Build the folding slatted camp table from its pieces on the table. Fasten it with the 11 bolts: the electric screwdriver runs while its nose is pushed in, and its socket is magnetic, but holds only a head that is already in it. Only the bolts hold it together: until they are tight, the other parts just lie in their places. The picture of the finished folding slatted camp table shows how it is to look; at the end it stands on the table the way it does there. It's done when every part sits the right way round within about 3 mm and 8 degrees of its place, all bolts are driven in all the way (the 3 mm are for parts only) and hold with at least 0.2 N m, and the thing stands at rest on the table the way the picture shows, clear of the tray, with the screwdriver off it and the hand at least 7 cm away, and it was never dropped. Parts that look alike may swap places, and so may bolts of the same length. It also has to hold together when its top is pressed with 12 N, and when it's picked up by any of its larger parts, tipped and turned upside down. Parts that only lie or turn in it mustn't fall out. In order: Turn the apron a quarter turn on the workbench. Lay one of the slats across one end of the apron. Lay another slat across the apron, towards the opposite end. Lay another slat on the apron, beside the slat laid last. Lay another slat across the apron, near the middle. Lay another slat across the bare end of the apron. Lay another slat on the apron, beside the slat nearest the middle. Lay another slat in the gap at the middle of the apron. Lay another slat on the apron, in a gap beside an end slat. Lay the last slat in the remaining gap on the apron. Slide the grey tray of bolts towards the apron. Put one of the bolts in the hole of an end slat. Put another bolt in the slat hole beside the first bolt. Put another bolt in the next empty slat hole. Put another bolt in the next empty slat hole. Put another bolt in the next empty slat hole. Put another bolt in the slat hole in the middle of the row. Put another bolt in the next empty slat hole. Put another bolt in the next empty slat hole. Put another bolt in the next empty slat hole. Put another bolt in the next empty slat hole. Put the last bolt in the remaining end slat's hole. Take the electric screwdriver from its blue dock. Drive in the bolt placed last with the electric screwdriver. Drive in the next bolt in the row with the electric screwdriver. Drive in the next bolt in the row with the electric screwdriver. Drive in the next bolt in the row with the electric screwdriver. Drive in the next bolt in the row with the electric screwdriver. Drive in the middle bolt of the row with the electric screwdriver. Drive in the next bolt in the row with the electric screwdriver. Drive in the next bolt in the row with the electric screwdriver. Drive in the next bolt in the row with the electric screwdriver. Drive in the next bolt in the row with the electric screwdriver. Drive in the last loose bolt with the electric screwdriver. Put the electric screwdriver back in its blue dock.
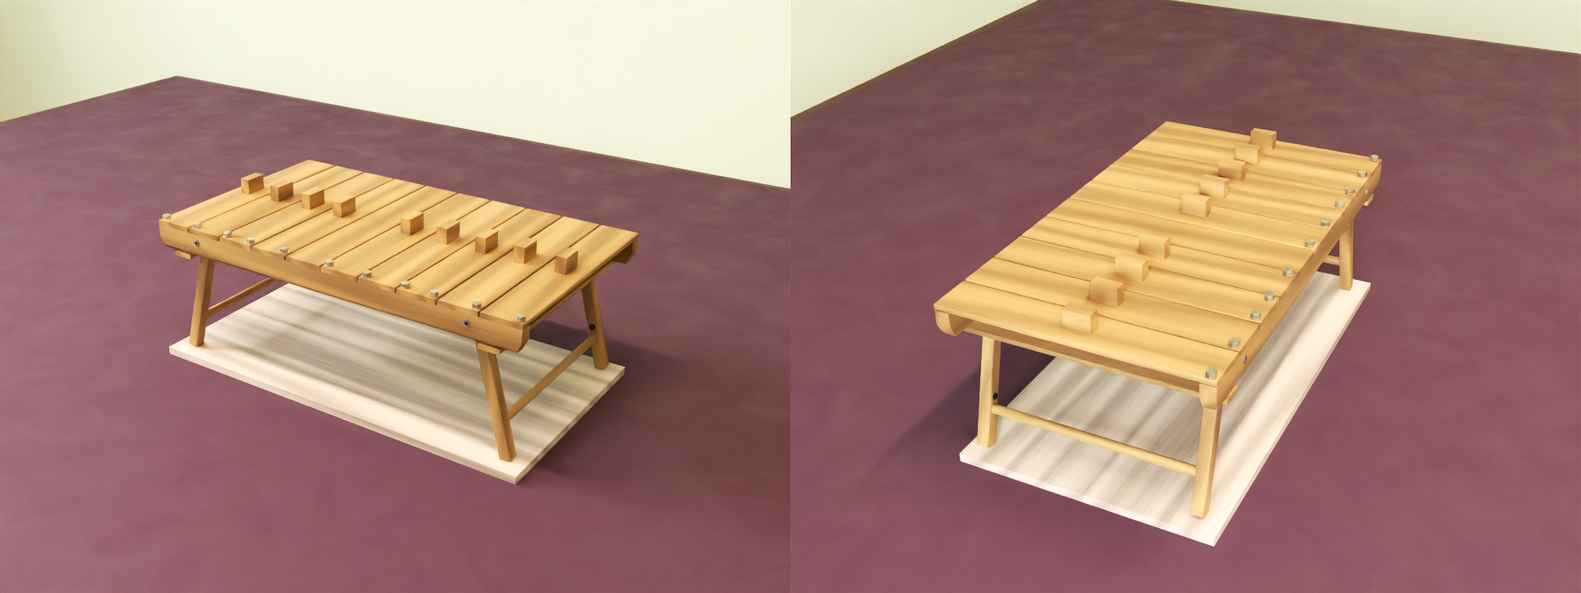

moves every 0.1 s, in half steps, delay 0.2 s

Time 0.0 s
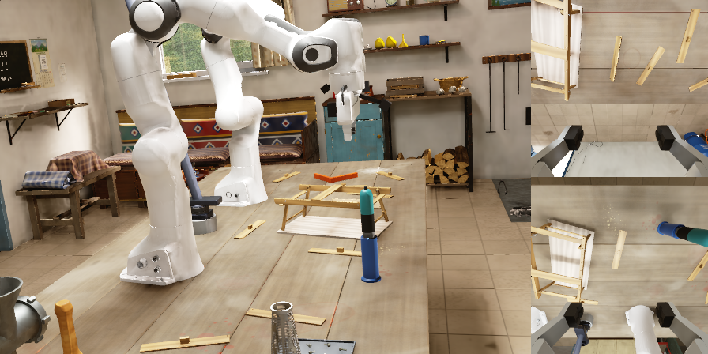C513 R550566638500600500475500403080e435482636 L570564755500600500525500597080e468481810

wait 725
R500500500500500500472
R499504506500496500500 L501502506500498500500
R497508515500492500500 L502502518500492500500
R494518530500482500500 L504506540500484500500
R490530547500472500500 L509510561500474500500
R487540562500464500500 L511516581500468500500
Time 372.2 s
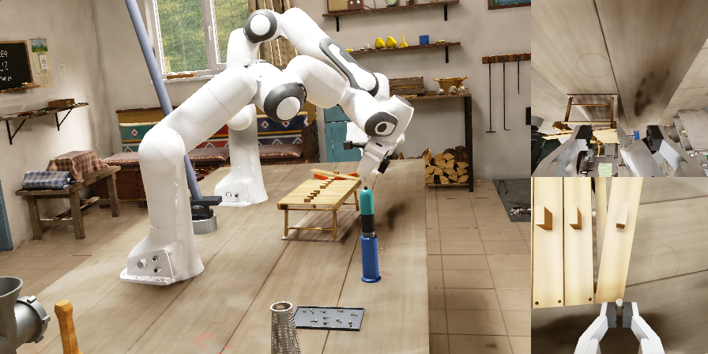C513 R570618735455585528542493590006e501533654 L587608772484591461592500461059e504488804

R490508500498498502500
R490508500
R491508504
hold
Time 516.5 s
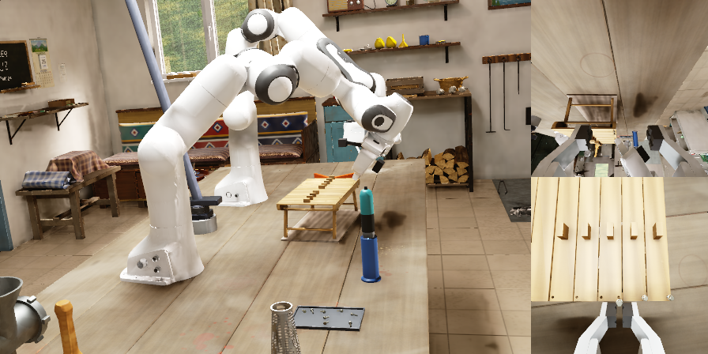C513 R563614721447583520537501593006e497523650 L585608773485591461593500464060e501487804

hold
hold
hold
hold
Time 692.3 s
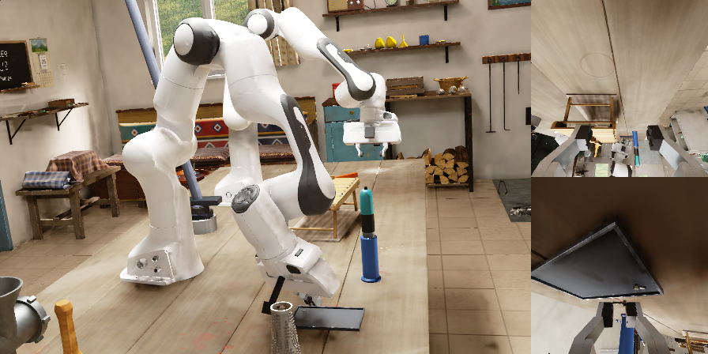C513 R514640553538591519431513571013e474501608 L585608773485591461593500464060e501487804

R498502500499430523500
R498500500503430522500e527518513
R498500500509430521500
R500500498512432520500
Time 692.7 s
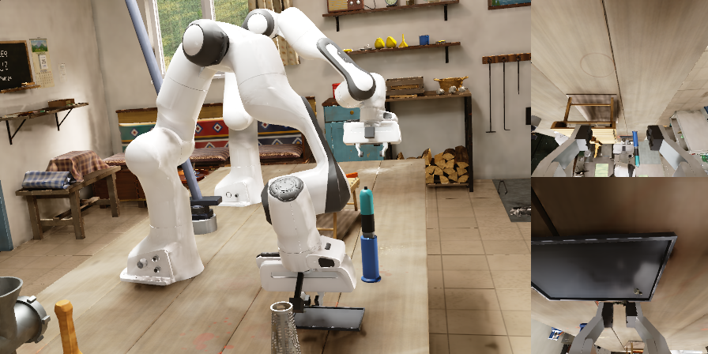C513 R513640552509596526404502527013e478503610 L585608773485591461593500464060e501487804

R500500498518432519500
R500500500524432517500
R498498498528436516500
R498498498532438516500
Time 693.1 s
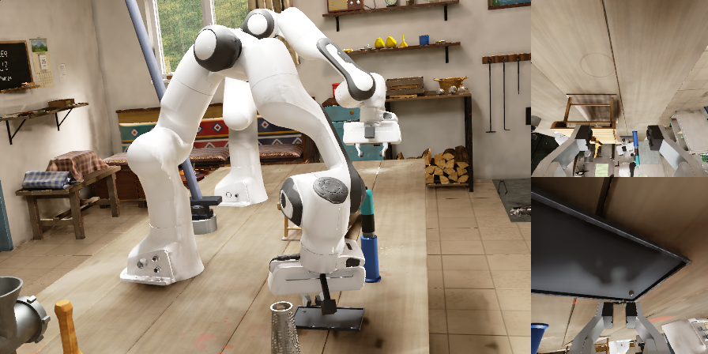C513 R513640552480593532404488475013e484508610 L585608773485591461593500464060e501487804

R500498500538440514500
R500500500538448514500
R500502498533460511500
R500506498524474507500
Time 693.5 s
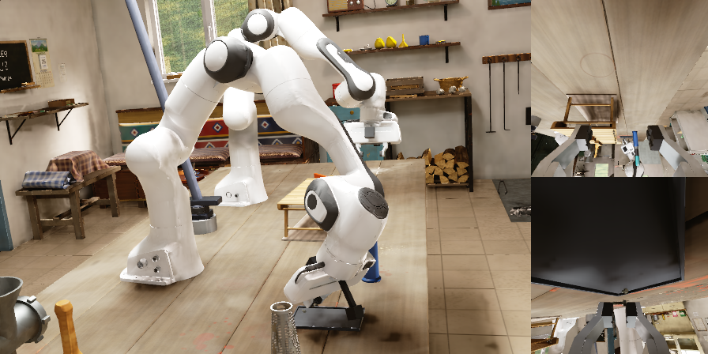C513 R513640552454581536428490431013e488516607 L585608773485591461593500464060e501487804

R500516500513486505500
R500520500
R500514502
R500504498
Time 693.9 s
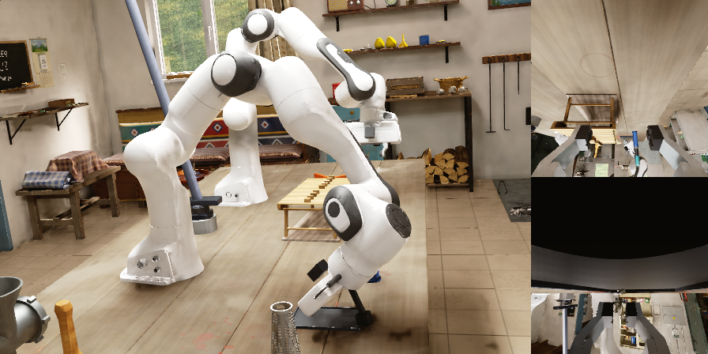C513 R513641552441571539445500416013e492523603 L585608773485591461593500464060e501487804

R500502500
hold
hold
hold
